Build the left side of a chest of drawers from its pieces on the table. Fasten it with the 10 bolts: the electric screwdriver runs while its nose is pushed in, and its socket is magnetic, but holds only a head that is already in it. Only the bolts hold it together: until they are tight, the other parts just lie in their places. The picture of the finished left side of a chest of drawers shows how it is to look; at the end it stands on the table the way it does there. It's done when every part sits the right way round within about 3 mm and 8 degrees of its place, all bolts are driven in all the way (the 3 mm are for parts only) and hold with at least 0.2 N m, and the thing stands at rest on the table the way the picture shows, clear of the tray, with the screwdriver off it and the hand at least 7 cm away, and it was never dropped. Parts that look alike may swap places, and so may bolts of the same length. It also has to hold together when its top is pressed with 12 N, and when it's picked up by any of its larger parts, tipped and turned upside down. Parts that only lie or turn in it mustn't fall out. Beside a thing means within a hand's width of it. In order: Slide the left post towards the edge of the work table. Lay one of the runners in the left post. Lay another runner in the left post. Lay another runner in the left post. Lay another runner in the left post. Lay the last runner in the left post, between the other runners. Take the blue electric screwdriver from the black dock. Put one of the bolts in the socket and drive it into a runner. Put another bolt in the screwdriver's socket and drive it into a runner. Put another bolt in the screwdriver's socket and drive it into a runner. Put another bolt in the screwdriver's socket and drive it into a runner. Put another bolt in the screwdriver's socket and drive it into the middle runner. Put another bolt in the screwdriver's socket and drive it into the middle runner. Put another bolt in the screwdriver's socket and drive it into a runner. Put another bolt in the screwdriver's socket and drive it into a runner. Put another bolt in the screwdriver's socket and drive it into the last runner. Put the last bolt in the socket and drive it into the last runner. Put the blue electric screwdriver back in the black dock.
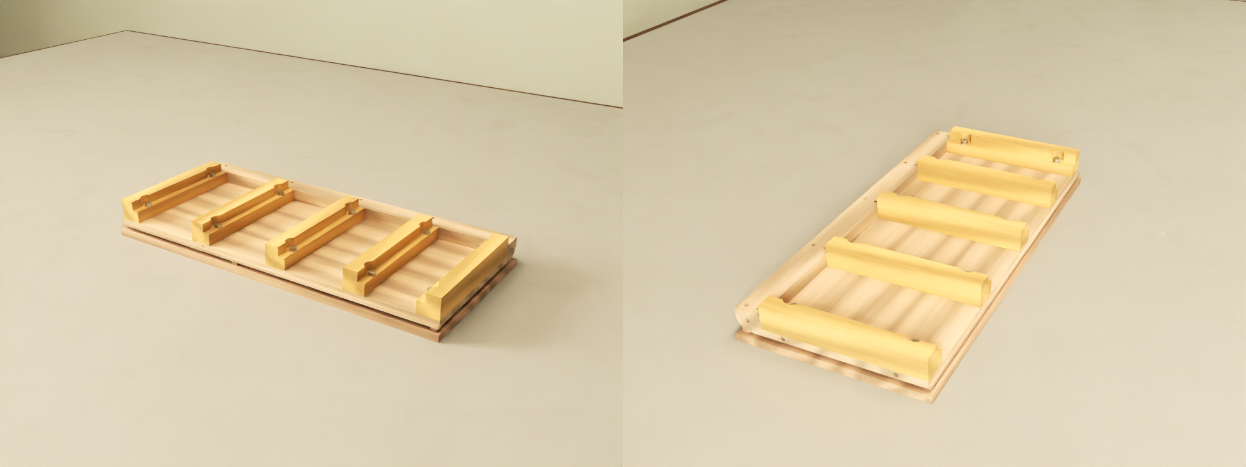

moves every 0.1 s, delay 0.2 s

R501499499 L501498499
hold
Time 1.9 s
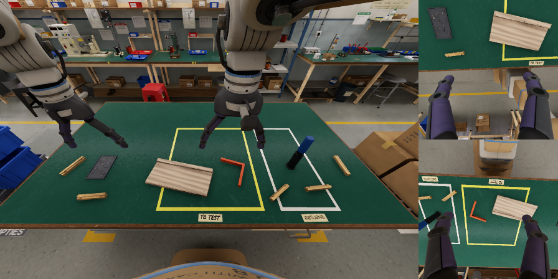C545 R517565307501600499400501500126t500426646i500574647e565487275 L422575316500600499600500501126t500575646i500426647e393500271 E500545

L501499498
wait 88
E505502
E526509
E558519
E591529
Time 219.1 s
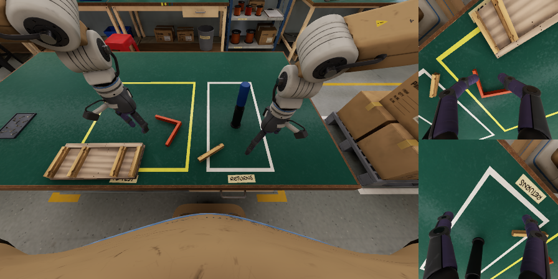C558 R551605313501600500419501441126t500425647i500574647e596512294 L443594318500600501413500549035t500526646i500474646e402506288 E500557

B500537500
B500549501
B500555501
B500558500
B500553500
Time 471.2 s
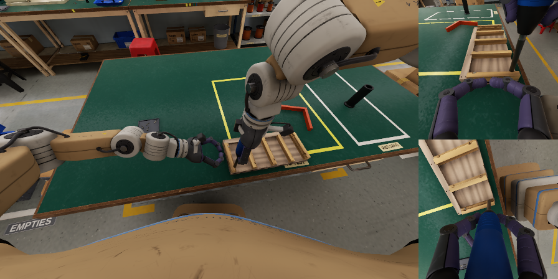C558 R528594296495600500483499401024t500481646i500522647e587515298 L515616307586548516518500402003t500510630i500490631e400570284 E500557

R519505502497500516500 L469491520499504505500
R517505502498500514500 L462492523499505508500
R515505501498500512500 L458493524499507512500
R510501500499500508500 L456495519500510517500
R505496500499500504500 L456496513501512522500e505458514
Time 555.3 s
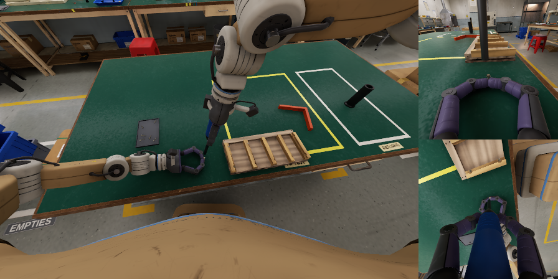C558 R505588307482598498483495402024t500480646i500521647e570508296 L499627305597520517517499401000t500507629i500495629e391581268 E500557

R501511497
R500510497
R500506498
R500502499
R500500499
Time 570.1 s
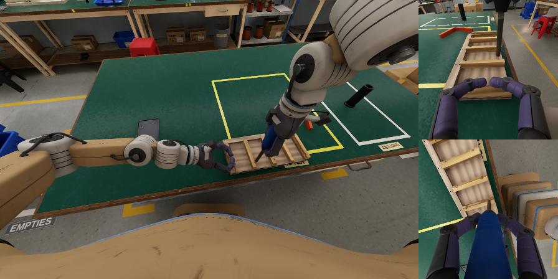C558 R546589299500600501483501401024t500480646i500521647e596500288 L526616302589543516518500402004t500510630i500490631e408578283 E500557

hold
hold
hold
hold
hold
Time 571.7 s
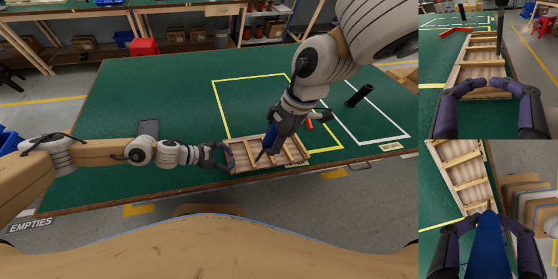C558 R546587299500600501483501402024t500480646i500521647e596498287 L526616302589543516518500402004t500510630i500490631e408578283 E500557

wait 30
R500498498
R500499498
R500499498
R500499498
R500500498
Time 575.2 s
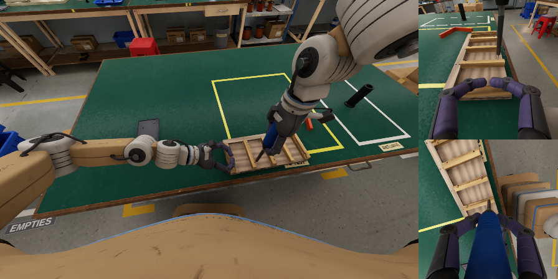C558 R546587299500600501483501402024t500480646i500521647e596499287 L526616302589543516518500402004t500510630i500490631e408578283 E500557

R500500498
R500500499
R500501499
R500501499
R500503499
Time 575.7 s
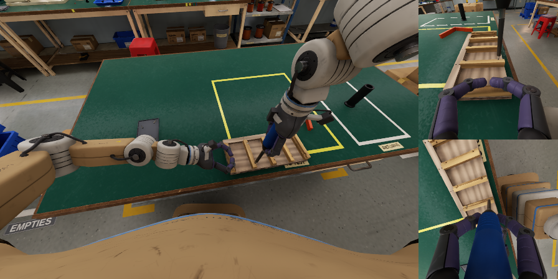C558 R546588299500600501483501402024t500480646i500521647e596499288 L526616302589543516518500402004t500510630i500490631e408578283 E500557

R500504499
R500504499
R500504498
hold
hold
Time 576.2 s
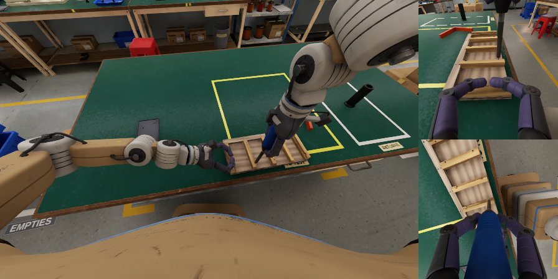C558 R546590299500600500483501402024t500480646i500521647e596501288 L526616302589543516518499402004t500510630i500490631e408578283 E500557

hold
hold
hold
hold
hold
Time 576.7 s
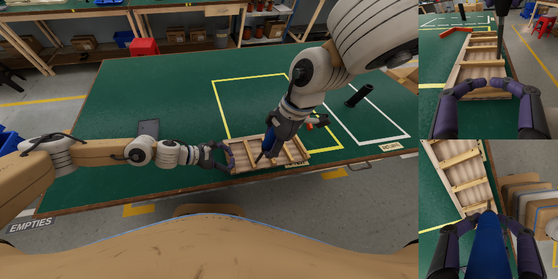C558 R546590299500600501483501402024t500480646i500521647e596501288 L526616302589543516518500402004t500510630i500490631e408578283 E500557

hold
hold
hold
hold
hold
hold
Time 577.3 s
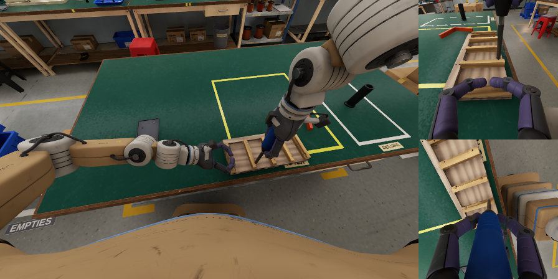C558 R546590299500600501483501402024t500480646i500521647e596501288 L526616302589543516518500402004t500510630i500490631e408578283 E500557

hold
hold
hold
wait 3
Ri500460476
hold
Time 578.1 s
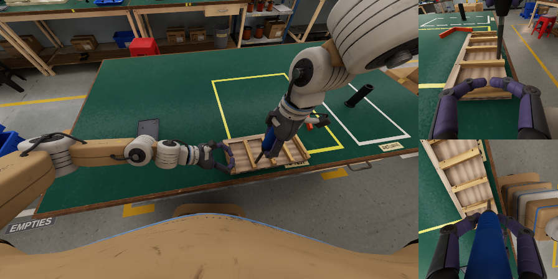C558 R546590299500600501483501402024t500480646i500521647e596501288 L526616302589543516518500402004t500510630i500490631e408578283 E500557

hold
hold
hold
hold
hold
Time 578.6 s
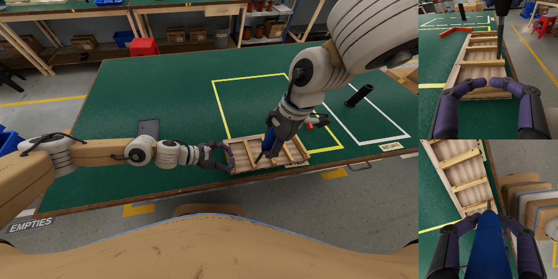C558 R546590299500600501483501402024t500480646i500521647e596501288 L526616302589543516518500402004t500510630i500490631e408578283 E500557

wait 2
R500498499
R500501499
R500504499
R500505499
R500506499
R500503499
hold
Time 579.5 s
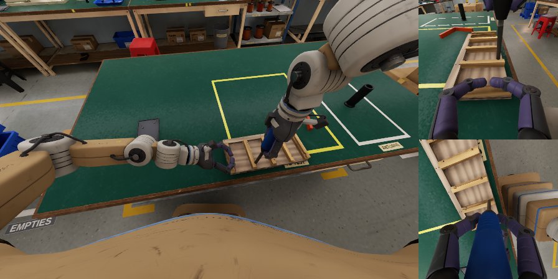C558 R546592299500600501483501402024t500480646i500521646e596502289 L526616302589543516518500402004t500510630i500490631e408578283 E500557

hold
R500503498
hold
hold
R501503499
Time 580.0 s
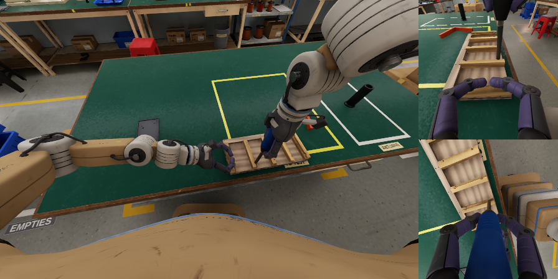C558 R546592299500600501483501402024t500480646i500521646e596502290 L526616302589543516518500402004t500510630i500490631e408578283 E500557

hold
Rt500526488
R500503498
hold
hold
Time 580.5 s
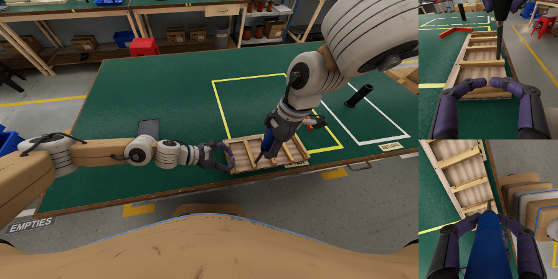C558 R546592299500600501483501402024t500480646i500521646e596502290 L526616302589543516518500402004t500510630i500490631e408578283 E500557

hold
hold
hold
R500503499
hold
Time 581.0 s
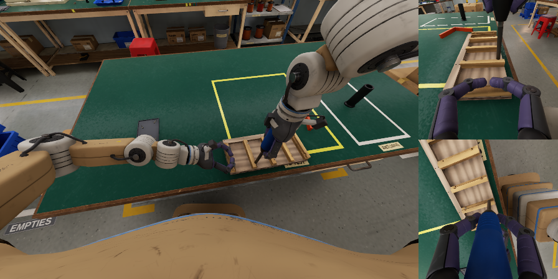C558 R546592299501600501483501401024t500480646i500521646e596502290 L526616302589543516518500402004t500510630i500490631e408578283 E500557

R501503498
hold
hold
R500503499
hold
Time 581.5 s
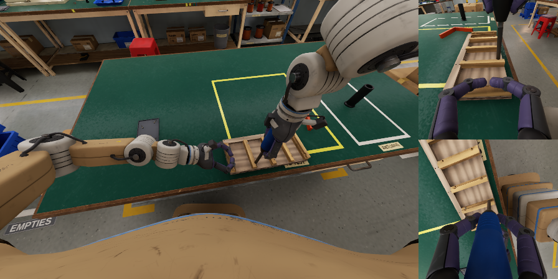C558 R546592299500600501483501401024t500480646i500521646e596502290 L526616302589543516518500402004t500510630i500490631e408578283 E500557

hold
hold
R501503498
hold
hold
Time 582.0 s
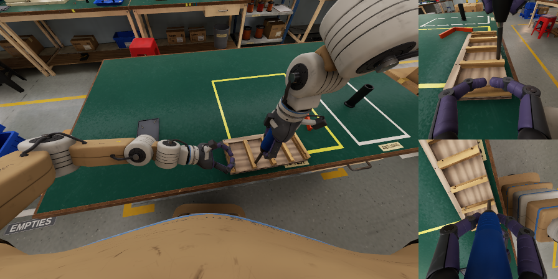C558 R546593299500600500483501401024t500480646i500521646e596502290 L526616302589543516518500402004t500510630i500490631e408578283 E500557

R500503499
hold
hold
hold
hold
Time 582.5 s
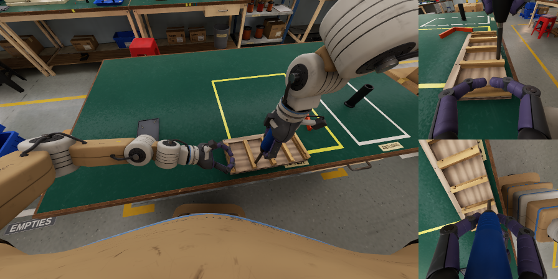C558 R546593299500600500483501401024t500480646i500521646e596502290 L526616302589543516518500402004t500510630i500490631e408578283 E500557

R500503498
hold
Ri500460477
R501503499
hold
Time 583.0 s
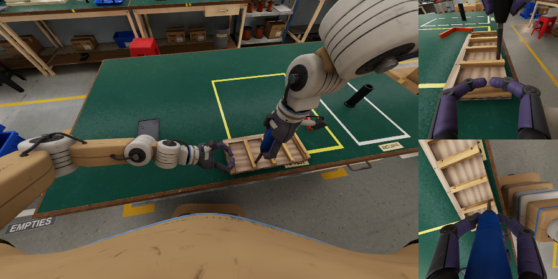C558 R546593299501600501483501401024t500480646i500521646e595502290 L526616302589543516518500402004t500510630i500490631e408578283 E500557

hold
hold
R500503498
hold
hold
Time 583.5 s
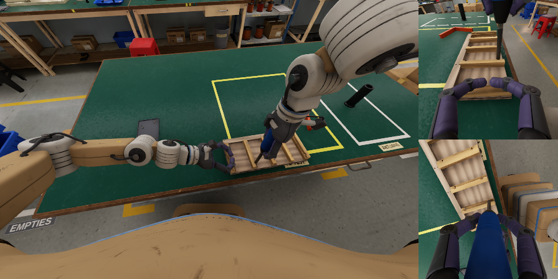C558 R546593299500600501483501402024t500480646i500521646e596503290 L526616302589543516518500402004t500510630i500490631e408578283 E500557

hold
R500503499
hold
hold
hold
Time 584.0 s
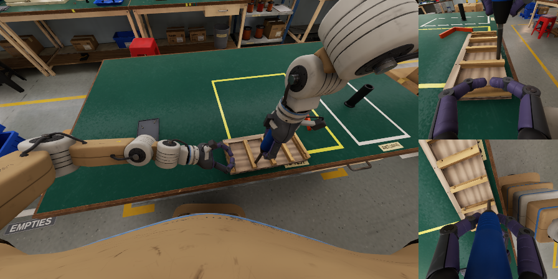C558 R546593299501600501483501401024t500480646i500521646e595503290 L526616302589543516518500402004t500510630i500490631e408578283 E500557

hold
R501503498
hold
hold
hold
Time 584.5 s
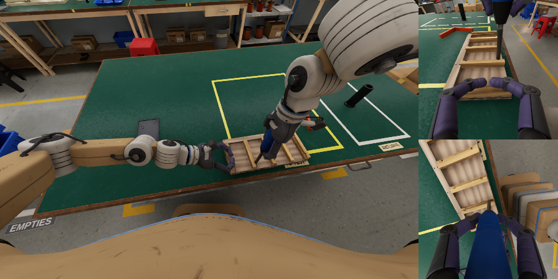C558 R546593299500600501483501401024t500480646i500521646e596503290 L526616302589543516518500402004t500510630i500490631e408578283 E500557

hold
R500503499
hold
hold
hold
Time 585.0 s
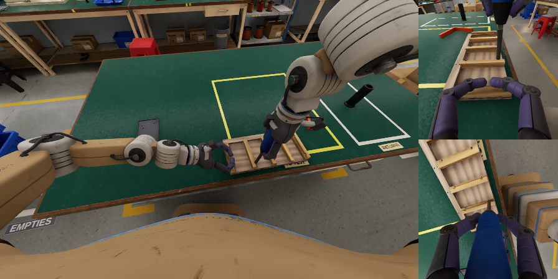C558 R546593299500600501483501401024t500480646i500521646e595503290 L526616302589543516518500402004t500510630i500490631e408578283 E500557

hold
hold
hold
Re508550519
hold
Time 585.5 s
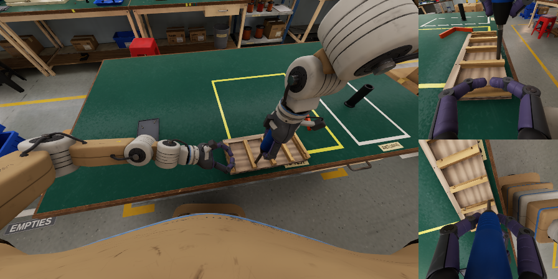C558 R546594299500600501483501401024t500480646i500521646e595503290 L526616302589543516518500402004t500510630i500490631e408578283 E500557

Rt500527487
hold
hold
hold
hold
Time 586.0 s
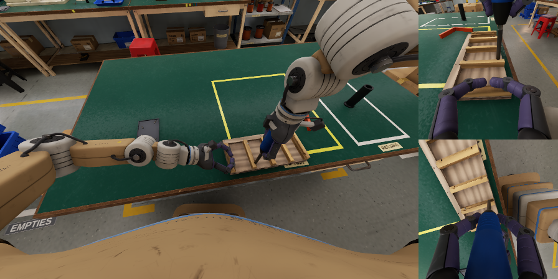C558 R546594299500600501483501402024t500480646i500521646e597515295 L526617302589543516518500402004t500510630i500490631e408578283 E500557

hold
hold
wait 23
R503502499500500502500 L499497499500500501500
R507503500500500505500e519504493 L496495499
R512503501499500510500e534505485 L490492503500500501500
